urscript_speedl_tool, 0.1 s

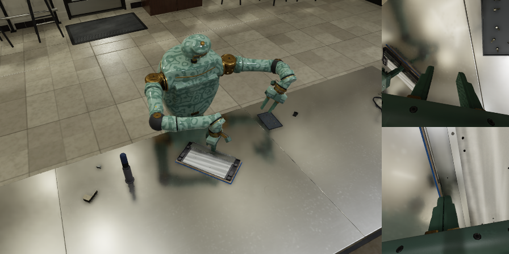R 100 1153 1052, -2 100 1, -46 0 -89, 0. L 407 1036 1247, -46 86 -21, 89 44 -14, 40. Base. Camera 1192, -2 68 73, 100 2 0

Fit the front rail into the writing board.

speedl(in_tool([0.008, 0.002, 0.000, 0.00, 0.00, 0.00]), a=5) # right
rq_move(255) # right
speedl(in_tool([0.000, 0.000, 0.000, 0.00, 0.00, 0.00]), a=5) # left
rq_move(161) # left
set_base([0.000, 0.000, 0.00])
